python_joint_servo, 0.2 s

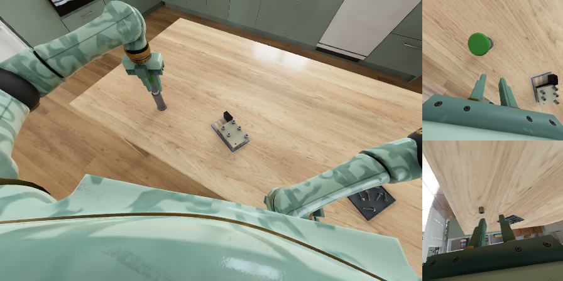R joints 76 30 -137 133 105 -138 79, 203 -305 65, 7 -70 -71, 99 10 0, 29. L joints 70 49 -63 93 113 -119 90, 510 301 191, 0 0 -100, 19 -98 0, 29. Torso joints 345. Base. Camera 126 13 602, 45 9 -89, 19 -98 0
right.servo_j([1.325, 0.528, -2.398, 2.318, 1.840, -2.401, 1.373])
right.gripper.move(0.029)
left.servo_j([1.219, 0.854, -1.105, 1.619, 1.976, -2.068, 1.568])
left.gripper.move(0.029)
torso.move(0.345)
base.move(0.000, 0.000, 0.000)

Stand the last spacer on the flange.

right.servo_j([1.273, 0.653, -2.387, 2.299, 1.750, -2.347, 1.340])
left.servo_j([1.219, 0.854, -1.105, 1.617, 1.976, -2.068, 1.566])
